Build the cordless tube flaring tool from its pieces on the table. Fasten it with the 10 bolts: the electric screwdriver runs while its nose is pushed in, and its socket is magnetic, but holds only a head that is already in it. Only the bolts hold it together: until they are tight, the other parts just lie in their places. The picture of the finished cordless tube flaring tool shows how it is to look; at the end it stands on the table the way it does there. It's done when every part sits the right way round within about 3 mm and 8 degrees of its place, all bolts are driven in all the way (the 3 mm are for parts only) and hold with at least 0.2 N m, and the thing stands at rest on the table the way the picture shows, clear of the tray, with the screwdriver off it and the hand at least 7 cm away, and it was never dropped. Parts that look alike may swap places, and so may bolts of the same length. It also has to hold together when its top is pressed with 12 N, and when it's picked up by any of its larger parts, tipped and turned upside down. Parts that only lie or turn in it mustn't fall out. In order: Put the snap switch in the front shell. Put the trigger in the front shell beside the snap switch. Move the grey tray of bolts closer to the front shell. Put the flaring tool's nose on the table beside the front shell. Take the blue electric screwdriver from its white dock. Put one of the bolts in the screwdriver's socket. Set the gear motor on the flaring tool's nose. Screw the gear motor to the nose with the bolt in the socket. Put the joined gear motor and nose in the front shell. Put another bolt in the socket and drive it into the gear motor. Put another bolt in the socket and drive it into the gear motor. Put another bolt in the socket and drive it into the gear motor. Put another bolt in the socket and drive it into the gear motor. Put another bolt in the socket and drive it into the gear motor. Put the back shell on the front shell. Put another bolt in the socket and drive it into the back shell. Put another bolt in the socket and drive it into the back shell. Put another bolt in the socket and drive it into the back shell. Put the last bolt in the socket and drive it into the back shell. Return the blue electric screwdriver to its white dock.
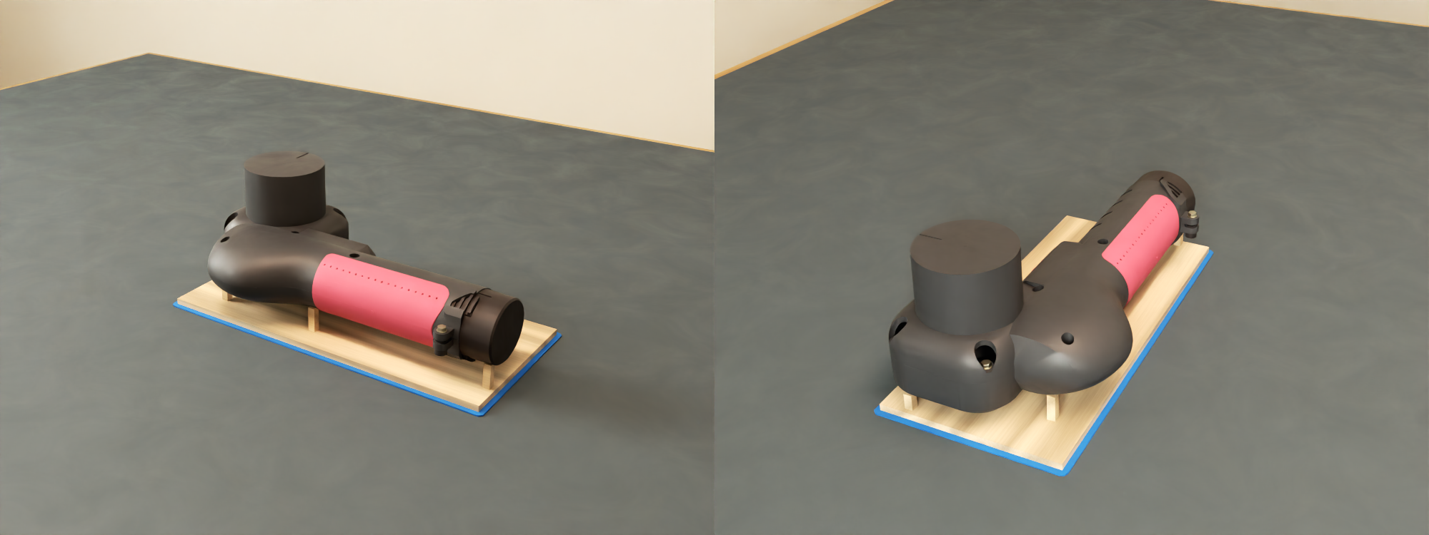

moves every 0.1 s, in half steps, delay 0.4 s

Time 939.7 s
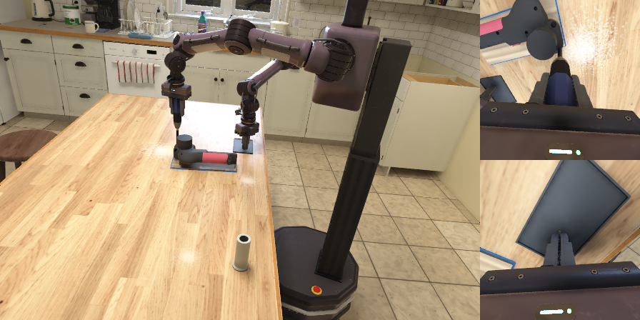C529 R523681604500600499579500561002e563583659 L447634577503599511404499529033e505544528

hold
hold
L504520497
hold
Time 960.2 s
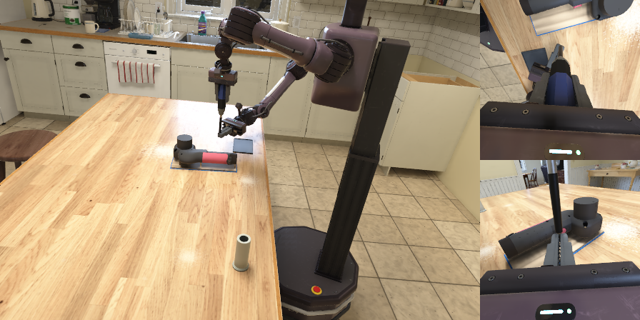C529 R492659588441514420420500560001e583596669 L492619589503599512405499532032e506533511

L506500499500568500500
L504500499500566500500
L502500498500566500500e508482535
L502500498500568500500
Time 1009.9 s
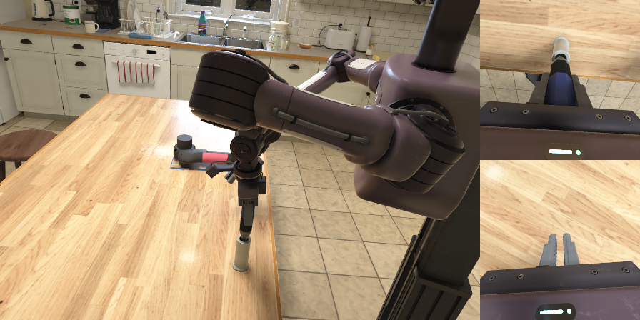C529 R504653486446582482450486585010e597561538 L518640421511599500502500600032e500535356

hold
L503498495
Le502494502
L502498500
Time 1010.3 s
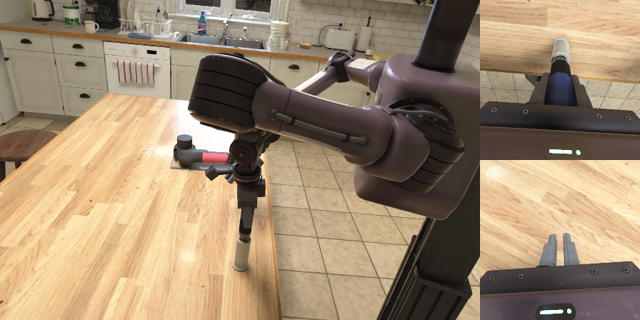C529 R503653486446582482450486585010e597561538 L518642421511599500502500600032e500536357

L500496502
L498496498
L499498494
L503498495
L506496499
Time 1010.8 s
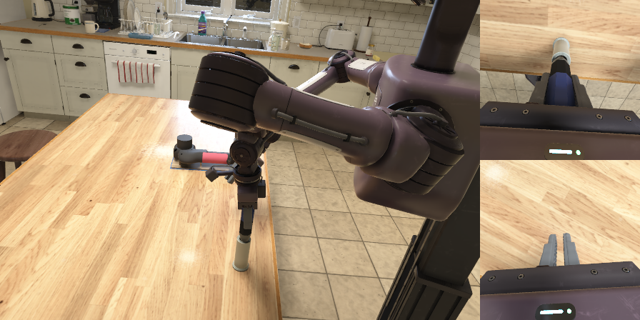C529 R504653486446582482450486585010e597561538 L518642421511599500502500600032e500536358

L502496502
L498498500
L499498496
hold
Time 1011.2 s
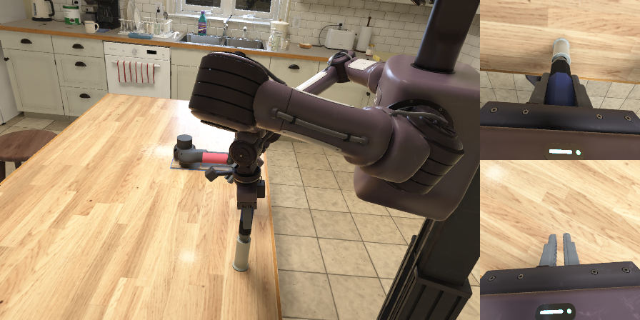C529 R503653486446582482450486585010e597561538 L518643421511599500502500600032e500536357

L504496497
L502496500
hold
L502498498
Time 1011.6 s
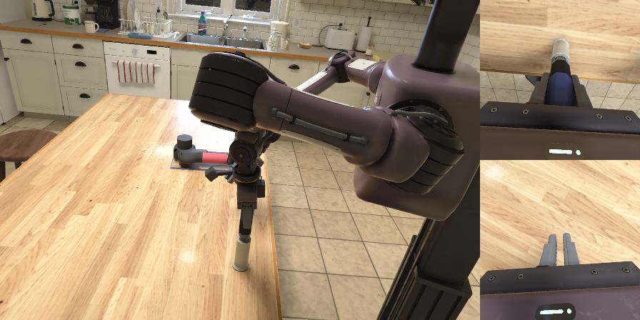C529 R504653486446582482450486585010e597561538 L518643421511599500502500600032e500536358

hold
hold
hold
hold
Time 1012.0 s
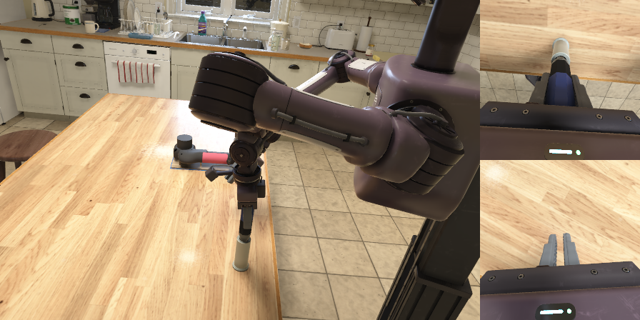C529 R504653486446582482450486585010e597561538 L518643421511599500502500600032e500536358

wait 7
L502500498
L502504498
L502504498
L502504498
L502504498
L502502498500500500500
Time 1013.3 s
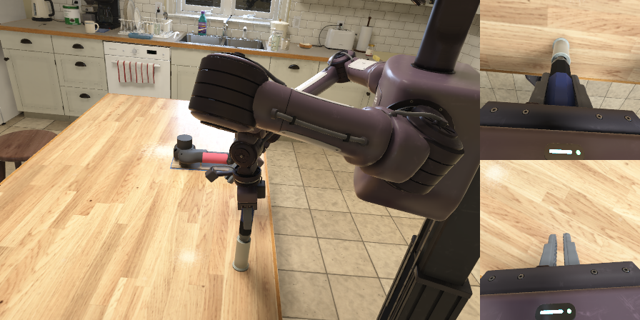C529 R504653486446582482450486585010e597561538 L518643421511599500502499600032e500536358

hold
hold
hold
hold
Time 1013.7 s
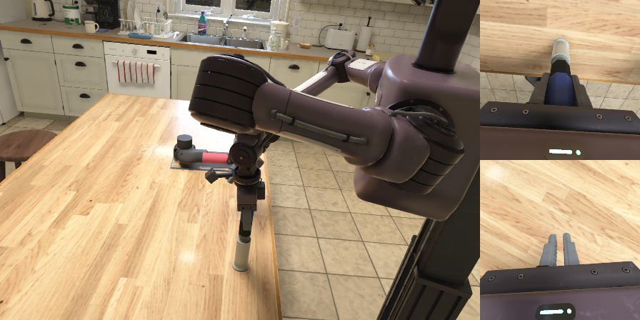C529 R504653486446582482450486585010e597561538 L518644421511599501502499600032e500537358

hold
hold
hold
hold
hold
L504504497500500500523
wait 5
L501502496
L501488496
L501470496
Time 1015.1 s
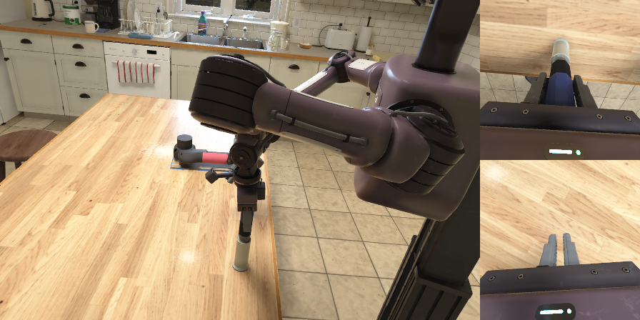C529 R504653486446582482450486585010e597561538 L518644421511599500502499600049e500537358

L504442497
L504420497
L502410498e517450481
L500414498
